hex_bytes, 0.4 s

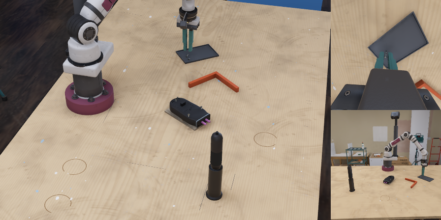R 79 1121 1889, 1 100 4, 94 1 -34, 10. Camera 1160, -1 60 80, 100 1 0

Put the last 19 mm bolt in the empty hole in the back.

7D88018187E48027FFDFB
